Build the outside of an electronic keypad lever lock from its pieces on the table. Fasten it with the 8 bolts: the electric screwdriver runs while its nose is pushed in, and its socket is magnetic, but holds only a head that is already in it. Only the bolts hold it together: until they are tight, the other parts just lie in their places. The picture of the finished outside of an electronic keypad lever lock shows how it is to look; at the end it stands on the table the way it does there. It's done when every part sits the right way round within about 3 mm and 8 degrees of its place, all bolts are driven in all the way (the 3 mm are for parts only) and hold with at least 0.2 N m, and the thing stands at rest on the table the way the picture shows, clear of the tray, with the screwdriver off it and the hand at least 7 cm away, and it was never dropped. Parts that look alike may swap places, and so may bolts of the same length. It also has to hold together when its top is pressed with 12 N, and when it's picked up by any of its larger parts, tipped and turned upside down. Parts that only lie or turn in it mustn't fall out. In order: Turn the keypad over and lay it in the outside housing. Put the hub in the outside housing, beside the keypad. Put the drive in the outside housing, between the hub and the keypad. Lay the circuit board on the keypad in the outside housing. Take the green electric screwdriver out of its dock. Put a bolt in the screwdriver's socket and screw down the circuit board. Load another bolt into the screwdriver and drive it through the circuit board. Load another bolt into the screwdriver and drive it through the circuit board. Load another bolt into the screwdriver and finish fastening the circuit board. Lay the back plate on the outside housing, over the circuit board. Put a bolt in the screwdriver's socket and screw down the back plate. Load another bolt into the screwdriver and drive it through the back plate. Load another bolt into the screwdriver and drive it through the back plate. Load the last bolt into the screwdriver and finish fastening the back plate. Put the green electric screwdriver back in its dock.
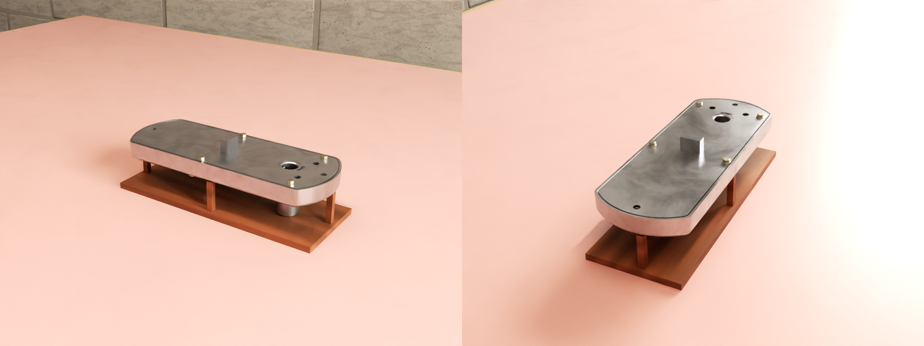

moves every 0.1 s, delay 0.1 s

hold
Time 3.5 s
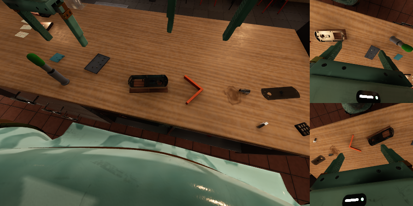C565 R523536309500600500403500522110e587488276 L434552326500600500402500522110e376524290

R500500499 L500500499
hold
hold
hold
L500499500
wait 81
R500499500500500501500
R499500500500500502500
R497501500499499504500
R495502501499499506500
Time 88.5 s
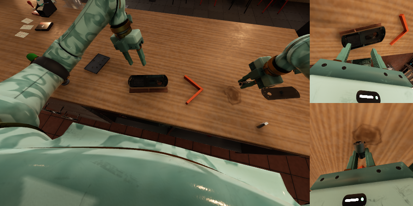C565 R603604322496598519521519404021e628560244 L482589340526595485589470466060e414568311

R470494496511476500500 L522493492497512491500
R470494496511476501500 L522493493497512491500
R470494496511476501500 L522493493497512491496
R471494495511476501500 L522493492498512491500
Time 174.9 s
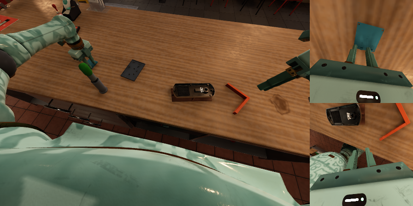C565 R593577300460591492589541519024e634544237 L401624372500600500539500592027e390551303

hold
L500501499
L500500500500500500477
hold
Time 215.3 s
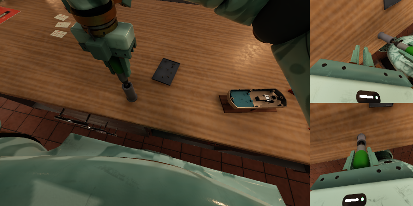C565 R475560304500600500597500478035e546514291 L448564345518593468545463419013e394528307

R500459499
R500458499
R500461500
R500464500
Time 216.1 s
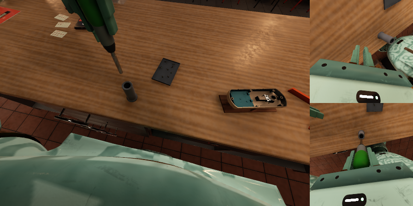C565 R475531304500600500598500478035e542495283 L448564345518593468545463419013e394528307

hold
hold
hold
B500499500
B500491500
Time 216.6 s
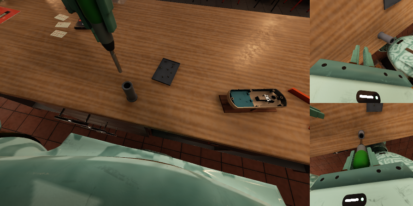C565 R475530304500600500597500478035e541494283 L449564345518593468545463419013e394528307

B500476500
B500462500
B500454500
B500452500
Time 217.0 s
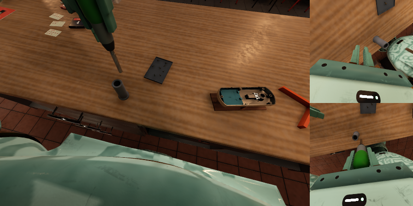C565 R475530304500600500597500478035e539494283 L448564345518593468545463419013e391528307

B500456500
B500466500
B500482500
hold
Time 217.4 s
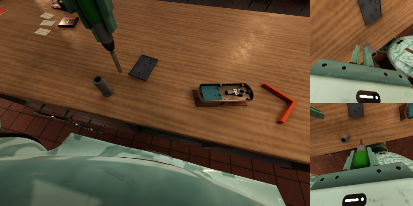C565 R475530304499600500597501478035e541495283 L448564345518593468545464419013e393528307

hold
hold
hold
hold
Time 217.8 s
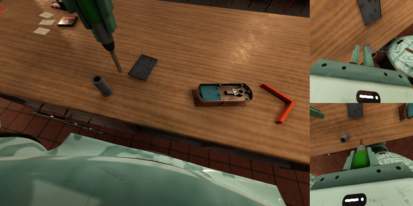C565 R475530304500600500597500478035e541494283 L448564345518593468545463419013e394528307

hold
hold
hold
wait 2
R500497499 L500498499e500495499
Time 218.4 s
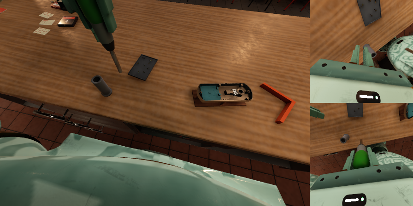C565 R475530304500600500597500478035e541494283 L448564345518593468545463419013e394528307

R500492498 L500492498e500487497
R500484497501500500500 L500483498501500500500
R500476497e497480492 L500476498e503478495
R500472498e496474490 L500472499e506475494
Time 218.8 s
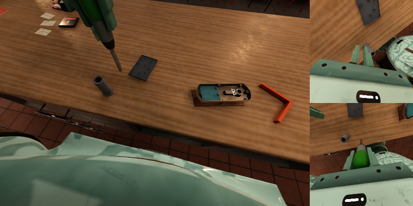C565 R475529304500600500597500478035e541493282 L449564345518593468545463419013e394524307

R500470498e496472491 L500470499e508473494
R500472499e496474492 L500473498e510476495
R500477501e496477494 L500477500e510481496
R501483502e496482496 L499484501e510487498
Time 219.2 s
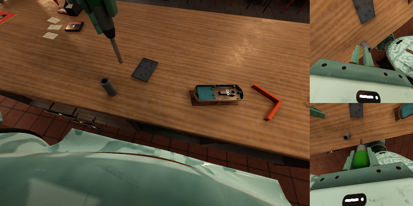C565 R476526308499600501597501478035e540492282 L450560350518594470545465418013e397521309

R501491501 L500492500e509494499
R500498501 L500498500
hold
R500499500499500500500
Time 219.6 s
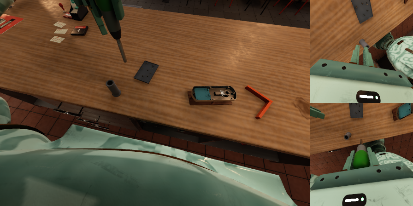C565 R477530314500600501597500478035e541497286 L451565355518593468545464419013e401528314

L500498500500500500500
hold
hold
hold
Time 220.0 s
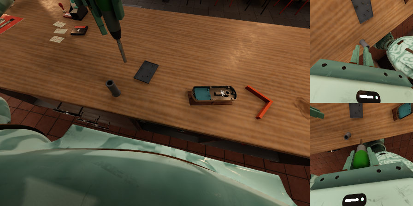C565 R477530314500600500597500478035e540496285 L451565355518593468545464419013e401527313

hold
R503499499500502500500 L502500499500498500500
R507500498500504500500 L503501499500496501500
R514502499500508500500 L506504499500492502500
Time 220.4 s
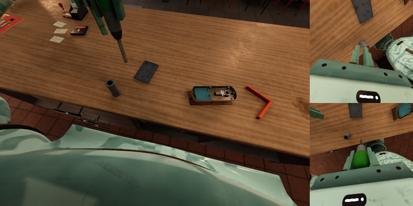C565 R478530314500600500597500476035e541496286 L451565355518593469547464420013e401527313

R521505499500513500500 L509507499500488503500
R529508499500519500500 L512510498500483504500
R535509499500523500500e539499504 L515512498500479504500
R539510499500525500500 L516513499500477504500
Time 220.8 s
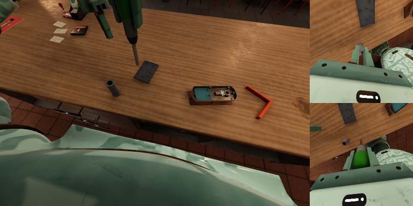C565 R489534314499600500589501454035e552496287 L456569355520594472565466432013e401529313

R541511498499525500500 L517514499500476505500
R541512498499525499500 L517515499500475505500
R541511499499526499500 L517514499501475505500
R540510499500526500500 L516514499501476505500
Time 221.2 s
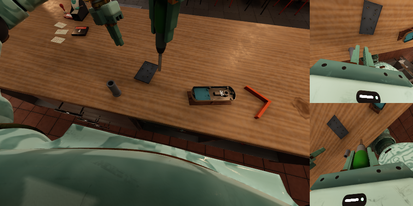C565 R507541314500600500564500423035e571497287 L463577355522596480588472461013e402532314

R540509499500526500500 L516514499500476505503
R541510499500526499500 L516514499500476505500
R540511498499526499500 L516514499500476505496
R540511498499526500500 L516514498500476505500
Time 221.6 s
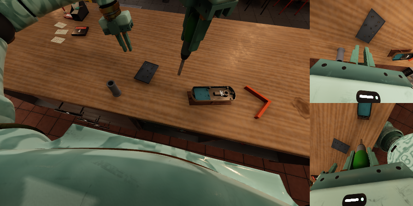C565 R522546314500600501533501406035e587496282 L469583355520597487597479492016e404533315

R540510499500525500500 L516514499500476505500
R540510498500525499500 L516514499501476505500
R540510498500526499500 L515514499501476505500
R540510499500526500500 L515514498500476505500
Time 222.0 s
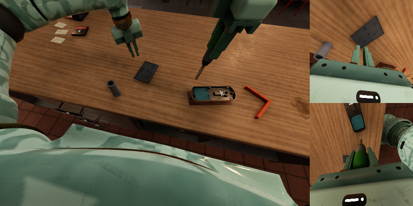C565 R543552314500600500489500401035e601497274 L478591355515599495594488533012e408533317

R539511499500525500500 L516514498500476505503
R538511499500525499500 L516514498500476505500
R538510499500524499500 L515514498500476505495
R533508499500521500500 L515514498500477505500
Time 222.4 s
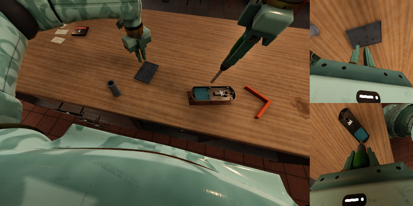C565 R558557313500600500455500411035e612500265 L484597354509600498578494562015e416533320

R527507499500517500500 L515515498500478505500
R519504499500512500500 L515515498500482504500e522499506
R511502499500507499500 L514515498500486503500
R505500500500504499500 L512513498501491502500
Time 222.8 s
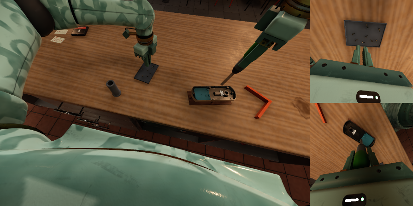C565 R570560313500600500433500426035e618502259 L491603353502600500555499584009e426533323

L510511498501495500500
R500498499 L507509498
L505506499500500500500
L502502499
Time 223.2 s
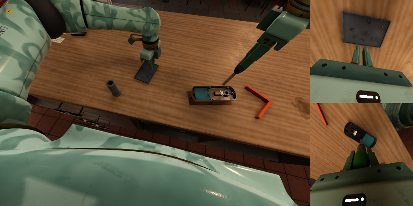C565 R572560313500600500430500428035e619502258 L496609353500600500546499589009e431534324

hold
hold
hold
hold
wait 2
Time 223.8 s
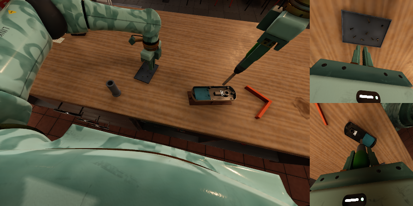C565 R572560313500600500431500428035e619502258 L496609353500600500547500588009e432535324

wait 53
L499500499500496500500
L498501499500489500500
L495502499500478500500
L492503499500468500500
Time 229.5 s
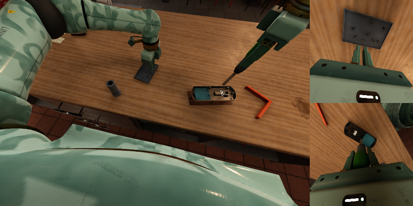C565 R572560313500600500431500428035e619502258 L495610352500600500535500594009e432535324

L491503498500461500500
L491504497500458500500
L491504498500457500500e497490499
L490504498500456500500
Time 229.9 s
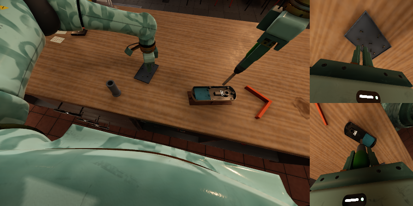C565 R572560313500600500431500428035e619502258 L492611352500600501484499599009e430532323

L490503498500457500500
L490504498500457500500
L491504499500457500500
L491504498500457500500
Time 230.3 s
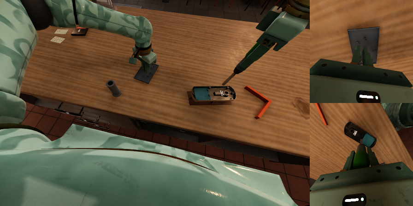C565 R572561313500600500431500428035e619502258 L487614351500600501421499561009e428529323

L490504497500457500500e498490499
L490504498500458500500
L493505498500466500500e496501499
L495505498500476499500
